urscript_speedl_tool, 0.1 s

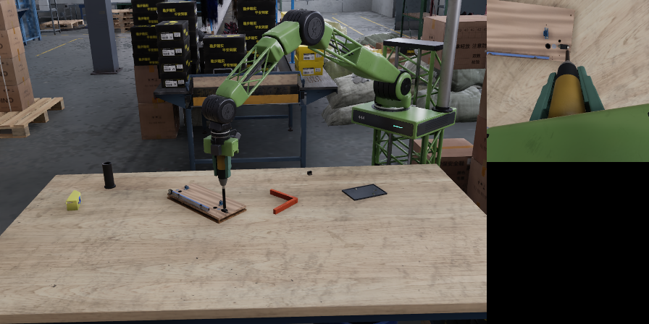R -95 675 1589, 0 100 0, 90 0 -44, 34. Base. Camera 845, -1 37 93, 100 3 0

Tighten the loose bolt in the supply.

speedl(in_tool([0.020, 0.017, 0.036, 0.00, 0.00, 0.00]), a=5)
rq_move(196)
set_base([0.000, 0.000, 0.00])
